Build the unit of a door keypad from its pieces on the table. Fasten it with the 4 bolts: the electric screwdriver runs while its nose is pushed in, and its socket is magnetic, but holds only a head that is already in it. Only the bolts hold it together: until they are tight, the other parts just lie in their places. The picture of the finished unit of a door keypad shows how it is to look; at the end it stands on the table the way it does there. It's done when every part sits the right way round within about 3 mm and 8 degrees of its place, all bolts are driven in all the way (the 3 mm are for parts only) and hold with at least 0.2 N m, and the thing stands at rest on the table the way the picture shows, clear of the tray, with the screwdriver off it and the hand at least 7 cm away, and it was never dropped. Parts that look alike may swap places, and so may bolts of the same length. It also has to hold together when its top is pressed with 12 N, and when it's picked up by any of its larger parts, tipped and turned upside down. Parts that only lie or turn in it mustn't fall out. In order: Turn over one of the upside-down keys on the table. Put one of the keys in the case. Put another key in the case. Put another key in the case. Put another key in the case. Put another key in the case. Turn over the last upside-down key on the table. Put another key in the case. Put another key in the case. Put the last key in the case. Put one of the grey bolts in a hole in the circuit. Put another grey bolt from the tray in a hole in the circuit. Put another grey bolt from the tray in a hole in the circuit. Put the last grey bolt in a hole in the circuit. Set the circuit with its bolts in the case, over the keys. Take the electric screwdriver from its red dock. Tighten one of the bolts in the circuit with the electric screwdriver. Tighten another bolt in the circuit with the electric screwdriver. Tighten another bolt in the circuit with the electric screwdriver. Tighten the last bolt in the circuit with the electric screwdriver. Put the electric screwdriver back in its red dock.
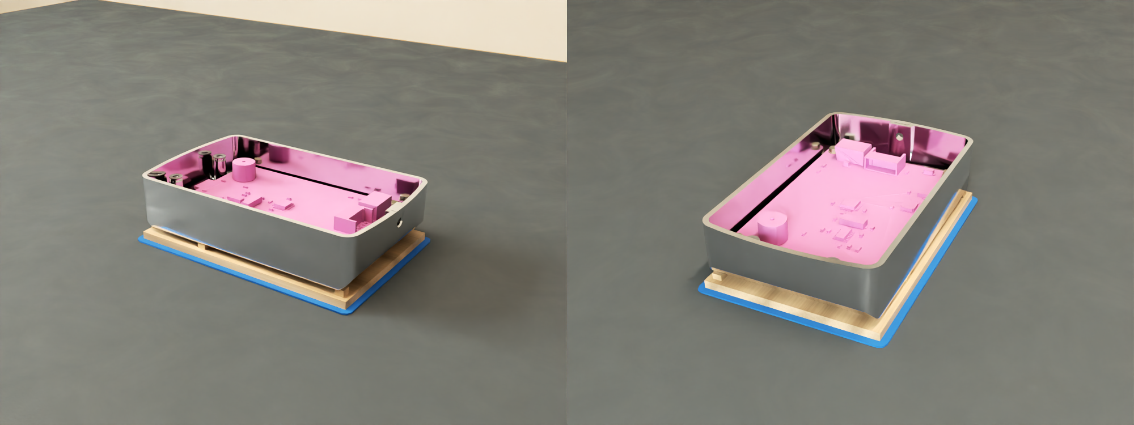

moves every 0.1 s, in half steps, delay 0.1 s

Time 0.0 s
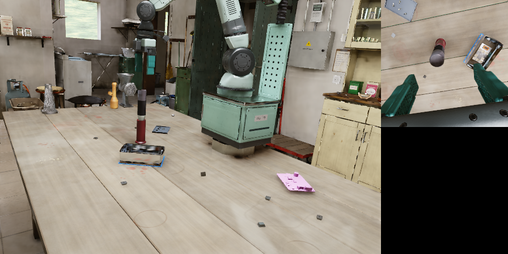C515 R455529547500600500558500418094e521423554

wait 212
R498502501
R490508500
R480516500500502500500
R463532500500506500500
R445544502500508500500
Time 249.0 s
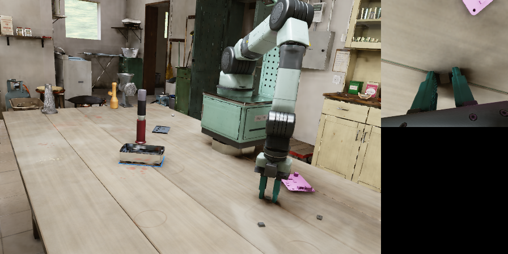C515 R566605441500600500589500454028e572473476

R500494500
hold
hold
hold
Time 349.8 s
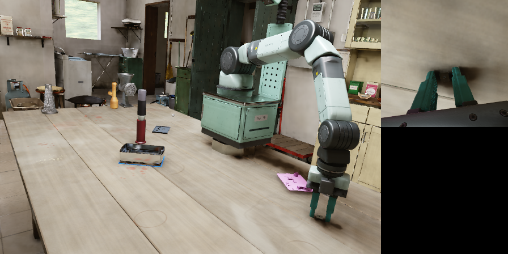C515 R595604419500600500587500451028e591488477

hold
hold
hold
hold
R500500500500500500496
R500500500500500500505
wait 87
R500490500
R500476500
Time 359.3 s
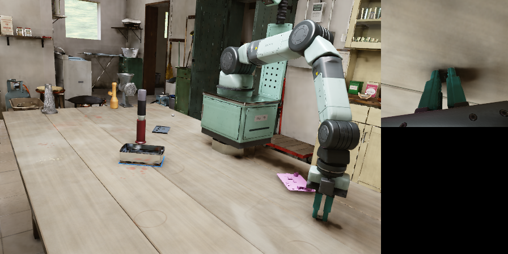C515 R595604419500600500587500451014e591487477

R492456503
R480440510
R456444524500496500500
R428462540500492500500
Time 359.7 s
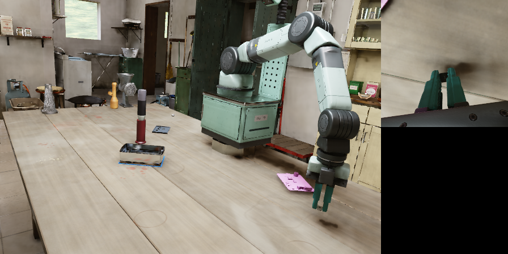C515 R592594421500600499588500452014e588476480

R413484547501492502500e457448506
R409494548503492500500
R407496549501492502500
R409496551500492500500
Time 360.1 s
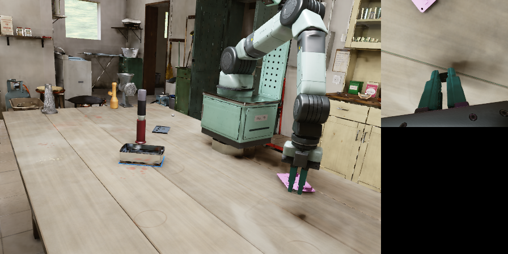C515 R574591431500600500590500457014e577466481

R410496553500490500500
R410496550500490500500
R410494550500492500500
R411494547502492499500
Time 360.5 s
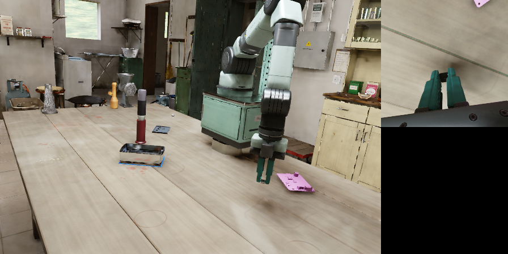C515 R552590443500600499593500464014e562459482

R407494549503492500500
R407494552501492502500
R409494551500492500500
R404496552500490500500
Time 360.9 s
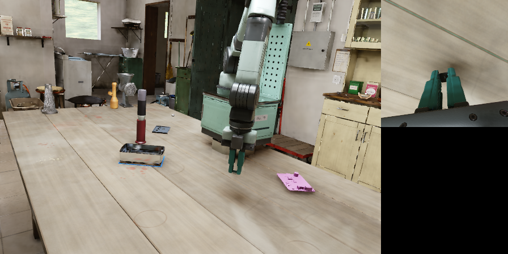C515 R532588454500600500595500470014e545455485

R409498548500490500500
R411496547500492500500
R407496549501492502500
R409498545501492502500
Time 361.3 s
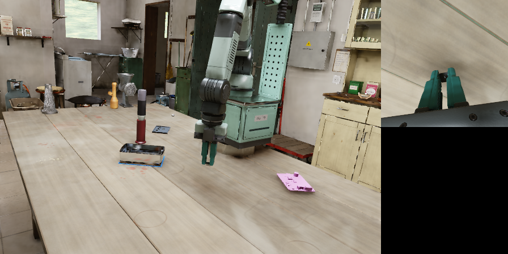C515 R515588464500600500597500476014e528453490

R409496545500492500500e433498531
R407494549500492500500
R412494549500492500500
R409496548500490500500
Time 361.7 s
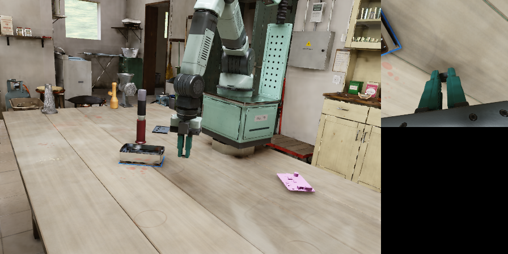C515 R496587474500600500598500482014e513452498

R411496547500490500500
R409498548501492502500
R412498549501492502500
R409498551500492500500
